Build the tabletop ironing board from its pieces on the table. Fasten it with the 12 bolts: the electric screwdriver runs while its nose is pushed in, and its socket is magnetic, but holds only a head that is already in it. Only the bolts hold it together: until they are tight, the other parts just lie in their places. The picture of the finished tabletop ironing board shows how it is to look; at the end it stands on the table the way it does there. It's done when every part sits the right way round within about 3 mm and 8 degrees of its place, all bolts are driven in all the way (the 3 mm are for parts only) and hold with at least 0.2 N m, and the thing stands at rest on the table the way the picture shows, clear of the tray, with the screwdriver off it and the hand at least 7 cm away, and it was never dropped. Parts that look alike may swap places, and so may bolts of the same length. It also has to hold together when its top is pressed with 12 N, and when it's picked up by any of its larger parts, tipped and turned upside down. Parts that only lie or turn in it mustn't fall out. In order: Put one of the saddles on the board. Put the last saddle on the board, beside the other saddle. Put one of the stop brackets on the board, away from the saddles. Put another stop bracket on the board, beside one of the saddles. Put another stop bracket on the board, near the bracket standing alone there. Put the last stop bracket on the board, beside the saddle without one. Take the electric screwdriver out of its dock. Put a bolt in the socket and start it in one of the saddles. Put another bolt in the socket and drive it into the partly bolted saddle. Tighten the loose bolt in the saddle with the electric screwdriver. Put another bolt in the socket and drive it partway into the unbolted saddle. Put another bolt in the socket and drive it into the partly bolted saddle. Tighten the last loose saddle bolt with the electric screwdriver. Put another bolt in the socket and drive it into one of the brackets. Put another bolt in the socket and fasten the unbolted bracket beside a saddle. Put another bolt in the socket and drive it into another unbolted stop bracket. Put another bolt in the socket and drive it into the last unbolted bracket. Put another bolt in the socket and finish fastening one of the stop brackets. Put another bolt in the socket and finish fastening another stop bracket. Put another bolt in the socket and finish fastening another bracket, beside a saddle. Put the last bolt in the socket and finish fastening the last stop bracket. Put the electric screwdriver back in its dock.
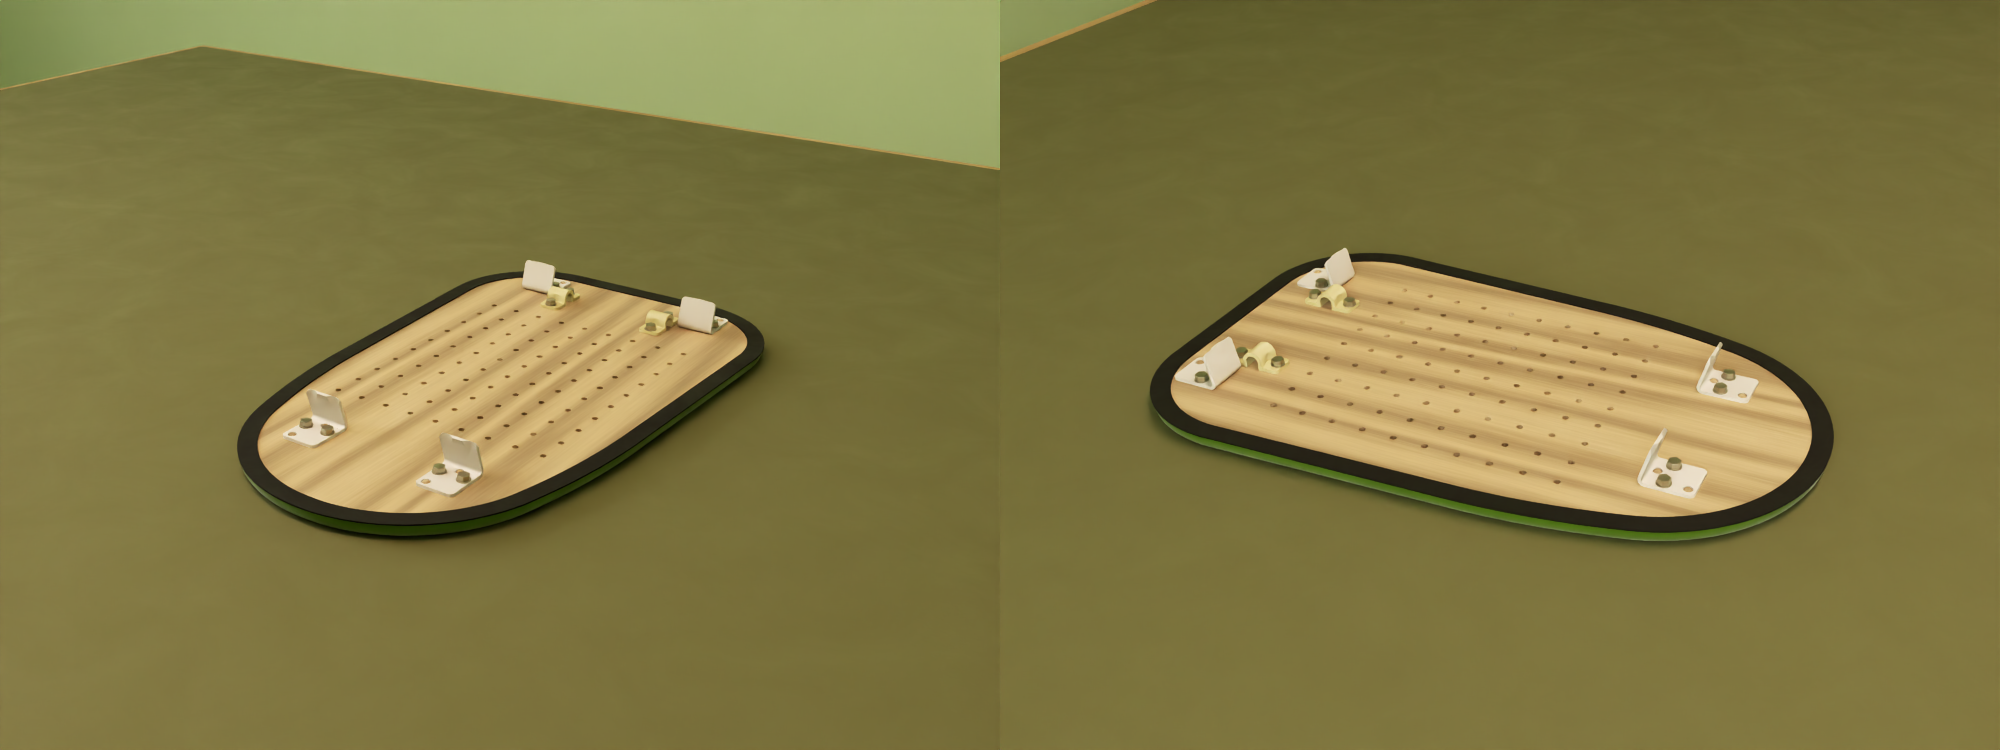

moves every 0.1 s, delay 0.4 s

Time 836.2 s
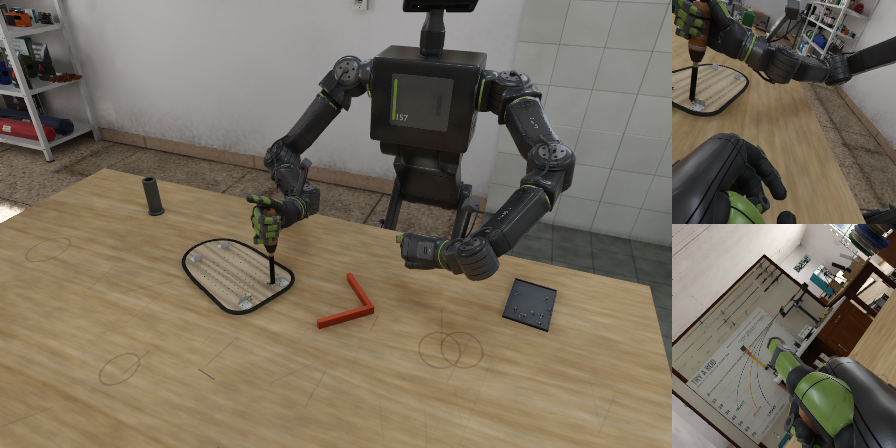C532 R468631449520491402403485481000t566595580i522535571m505530562r489529565l471544574e462648571 L547654467518556581597501477003t518466606i518440608m507457574r490460566l479461560e613608470

hold
hold
hold
hold
hold
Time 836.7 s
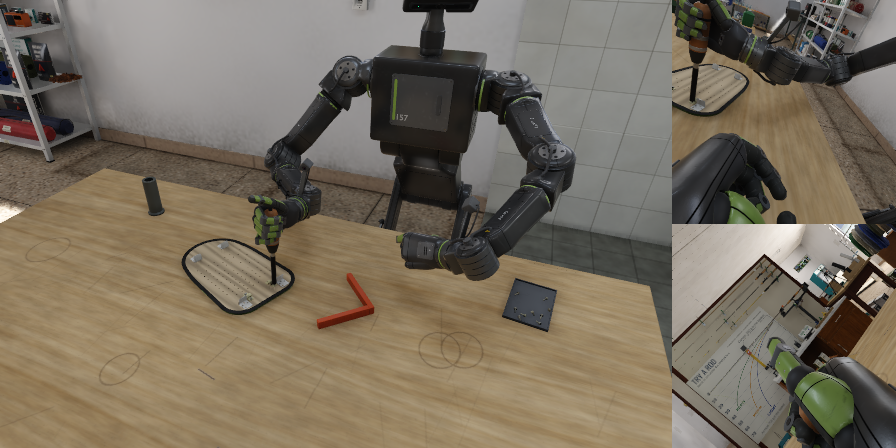C532 R468632449520491402403485481000t566595580i522535571m505530562r489529565l471544574e463648571 L547654467518556581597501477003t518466606i518440608m507457574r490460566l479461560e613608470

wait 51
R501499500
R501500500
R501502501
hold
R500501501
hold
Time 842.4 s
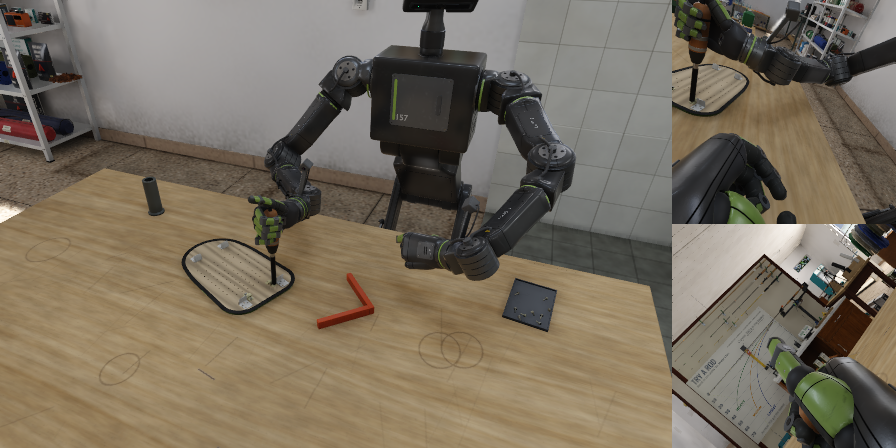C532 R468632448520491402403485481000t566595580i522535571m505530562r489529565l471544574e463648571 L547654467518556581597501477003t518466606i518440608m507457574r490460566l479461560e613608470

hold
hold
hold
hold
hold
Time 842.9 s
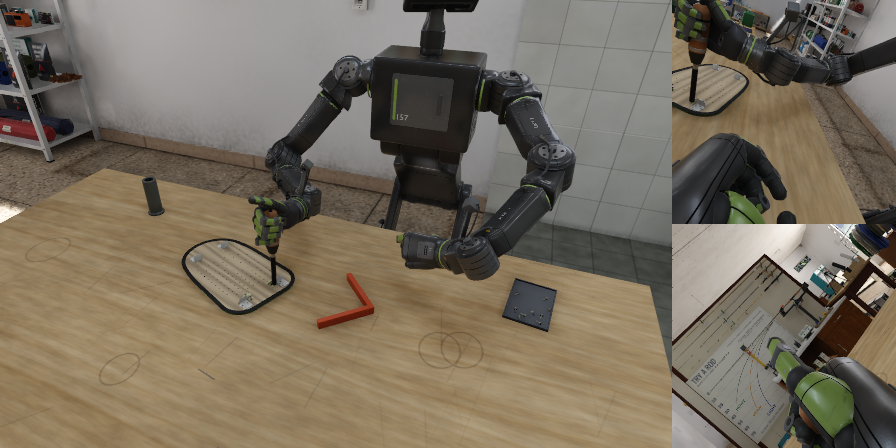C532 R468632448520492402403485481000t566595580i522535571m505530562r489529565l471544574e463648571 L548653467518556581597501477003t518466606i518440608m507457574r490460566l479461560e613608470

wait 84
R500502502
R500503502
R500504502499500500500
R500505501
R500505501499500499500
L500499501
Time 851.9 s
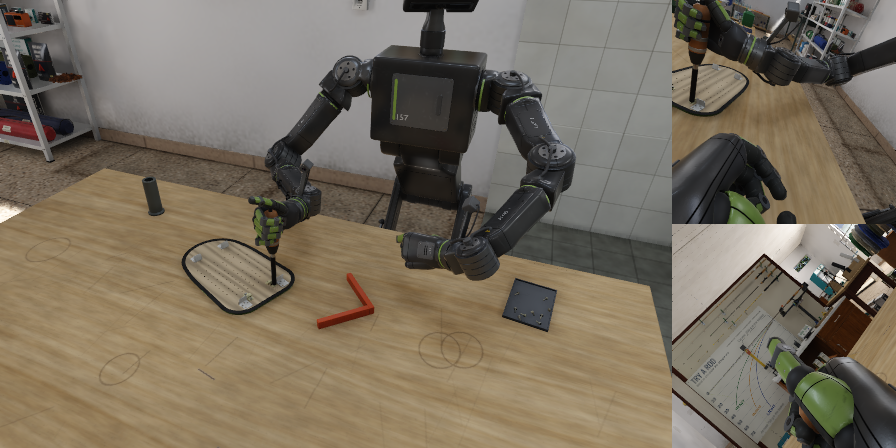C532 R468632449520492402403484481000t566595580i522535571m505530562r489529565l471544574e463648571 L548653467518556581597501477003t518466606i518440608m507457574r490460566l479461560e613608470

R500504502
hold
hold
R500504501
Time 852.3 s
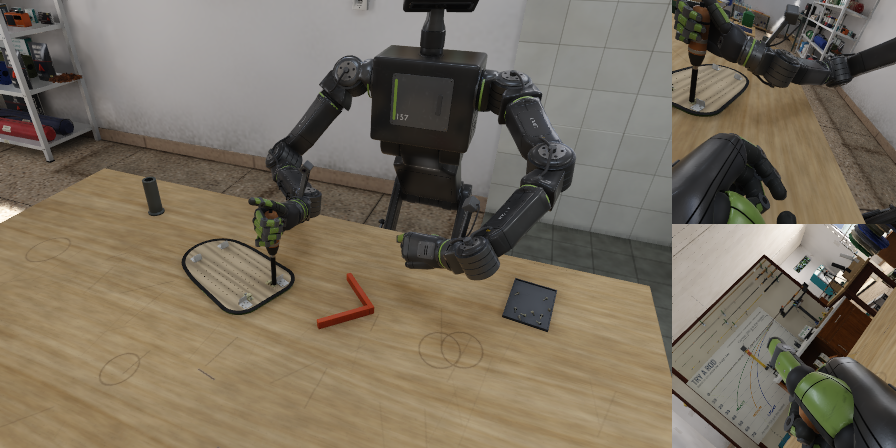C532 R468633449520491402403485481000t567595580i522535571m505530562r489529565l471544574e463649571 L548653467518556581597501477003t518466606i518440608m507457574r490460566l479461560e613608470

hold
hold
R500503501
R500502501
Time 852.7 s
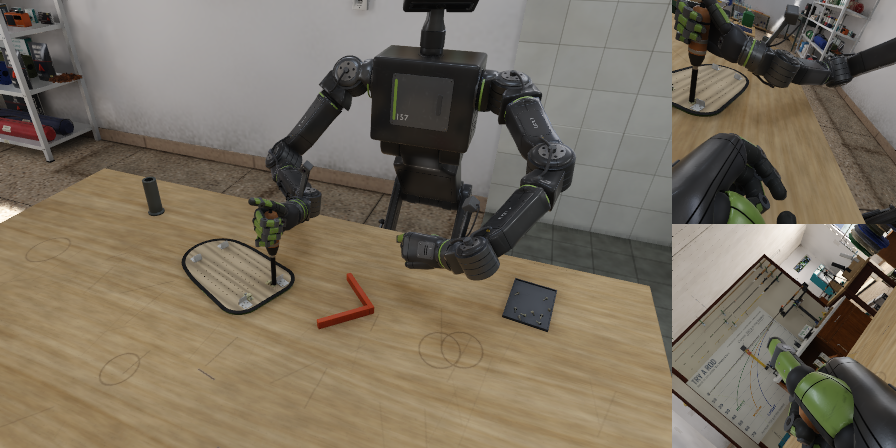C532 R468633449520491403403485481000t566595580i522535571m505530562r489529565l471544574e463649572 L548653467518556581597501477003t518466606i518440608m507457574r490460566l479461560e613608470

R500499500500500500500
R501497500
R501498501500500500500
hold
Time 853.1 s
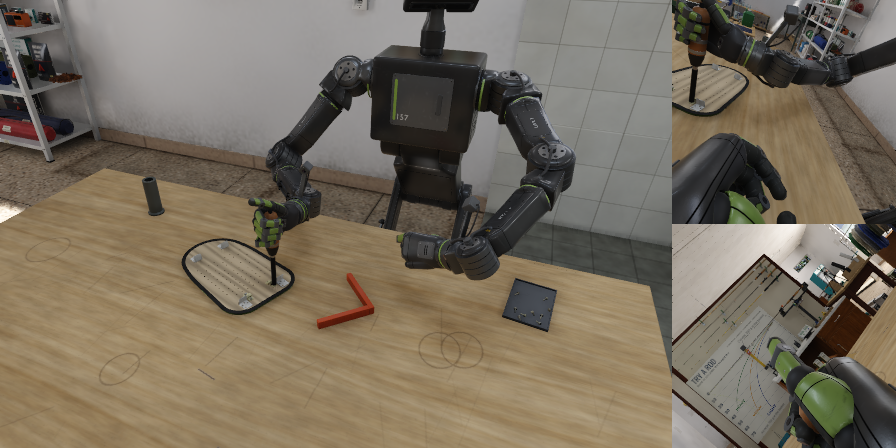C532 R468633449520491402403485481000t566595580i522535571m505530562r489529565l471544574e463649571 L548653467518556581597501477003t518466606i518440608m507457574r490460566l479461560e613608470

hold
hold
hold
R500499501
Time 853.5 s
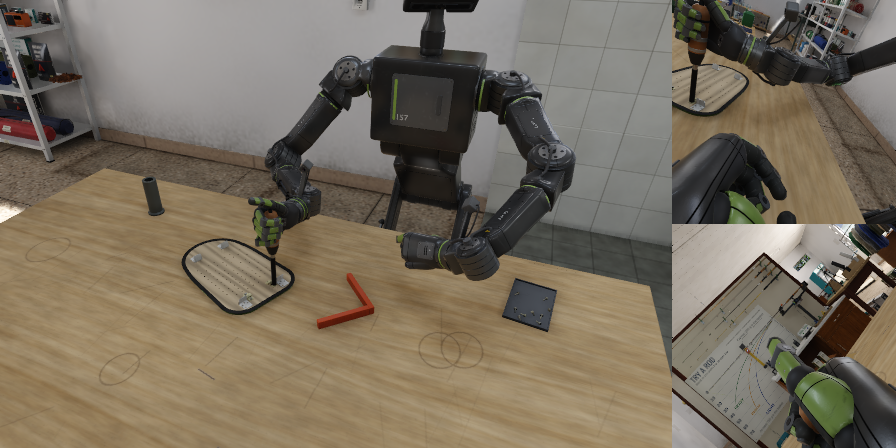C532 R468633448521492402403485481000t566595580i522535571m505530562r489529565l471544574e463648571 L547653467518555581597501477003t518466606i518440608m507457574r490460566l479461560e613608470

hold
hold
hold
hold
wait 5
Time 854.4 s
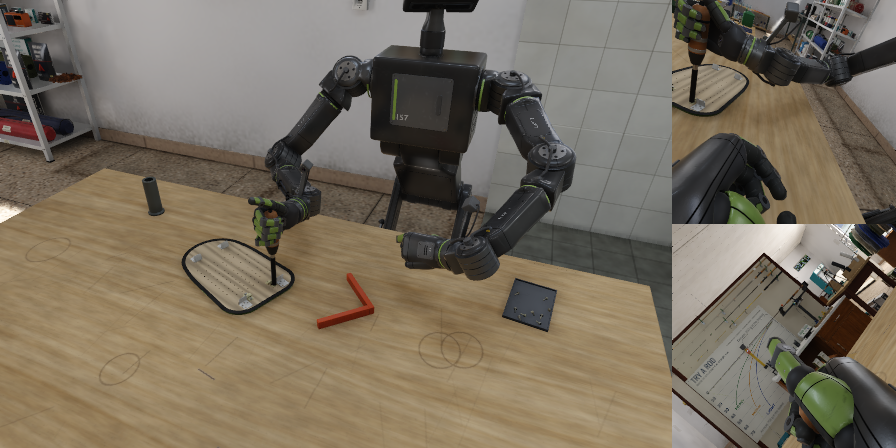C532 R468633448520492402403485481000t566595580i522535571m505530562r489529565l471544574e463648571 L548653467518556581597501477003t518466606i518440608m507457574r490460566l479461560e613608470

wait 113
R502499501500500501500 L503500500499499500500
R508499501500500504500 L512504496497495499500
R513500501500500507500 L524508491495491498500
R516500501500500509500 L536511486493485497500
R516501500501500509500 L544513483491482496500
R516502499501500509500 L546514482488480495500
R515502499500500509500 L545515481486480495500
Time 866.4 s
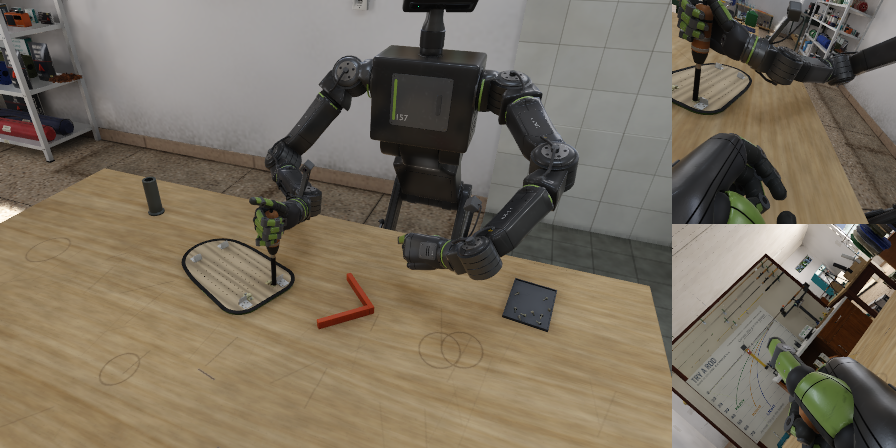C532 R470633448521493402404481481000t566595580i522535571m505530562r489529565l471544574e464649571 L550655466515558580598499482003t518466606i518440608m507457574r490460566l479461560e621607470

R514502500500500509500 L546514480485481494500
R513502501501500508500 L547511480483482494500
R513503501501500508500 L549508481481483494500
R512502501500500508500 L550507481480483493500
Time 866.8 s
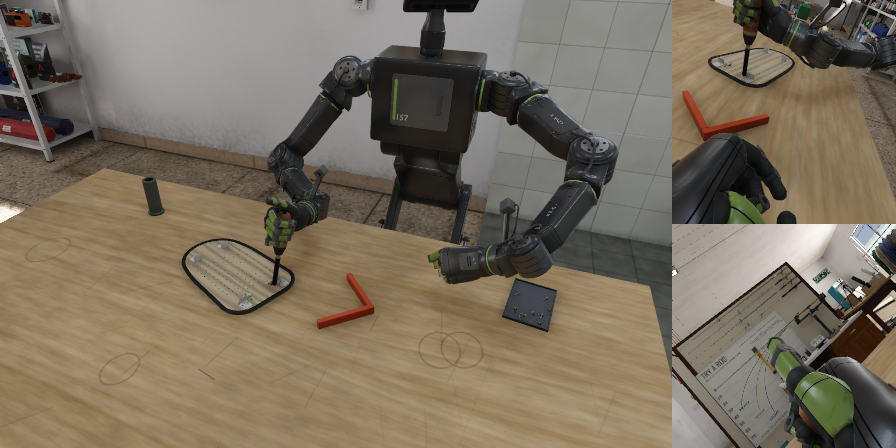C532 R477634448522497402407468480000t566595580i522535571m505530562r489529565l471544574e465650570 L568662457498569572599493510003t518466606i518440608m507457574r490460566l479461560e645604475

R508499501500500506500 L549505481479485493500
R503493500 L547506482478487493500
R500486500 L542511482478488492500
R499481501 L532516484482490493500
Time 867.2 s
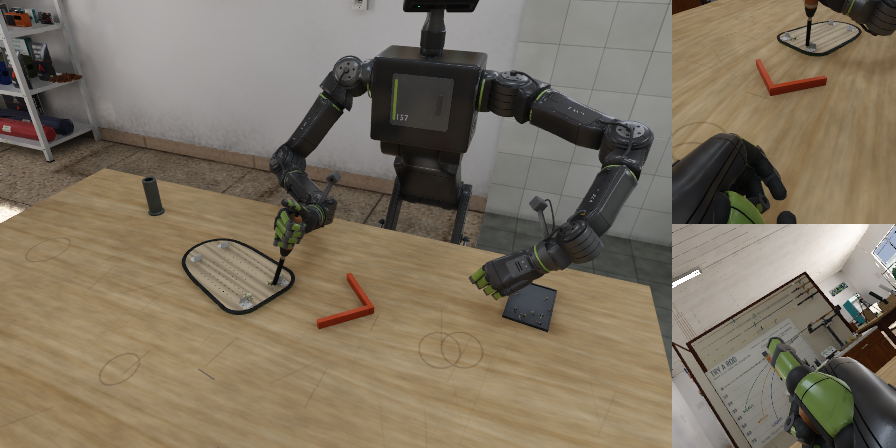C532 R482636447522501402412456480000t566595580i522535571m505530562r489529565l471544574e467651569 L588668447488586550592491538003t518466606i518440608m507457574r490460566l479461560e664599486

R498480502e492492497 L516519492490495496500
R498483501 L504518499
R499490501 L499509501499500500500
L499502501
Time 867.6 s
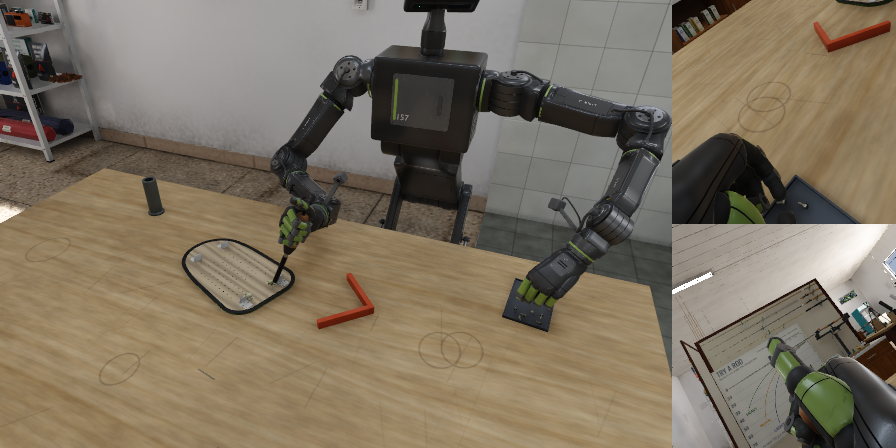C532 R484633447522502402414454480000t566595580i522535571m505530562r489529565l471544574e466650568 L607672437490598518582498557003t518466606i518440608m507457574r490460566l479461560e675597496

R500497502500500501500
L500498502
hold
hold
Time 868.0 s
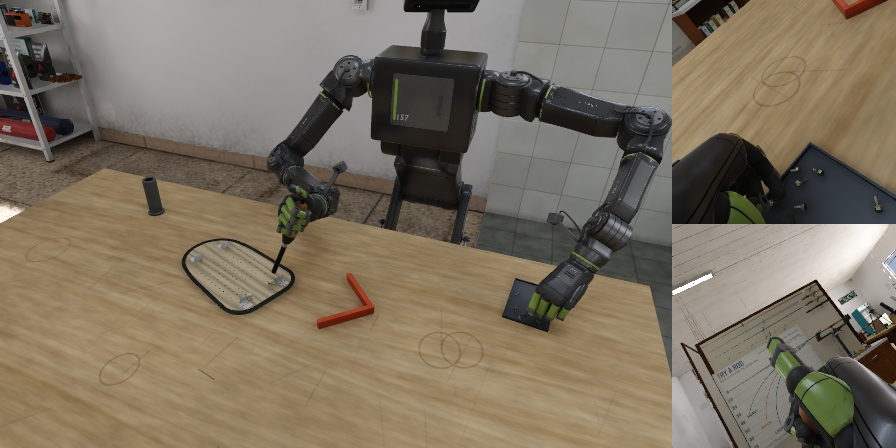C532 R484628447522502402414454480000t566595580i522535571m505530562r489529565l471544574e464648567 L610679435491599512580500559003t518466606i518440608m507457574r490460566l479461560e675598496

R499499501
hold
hold
hold
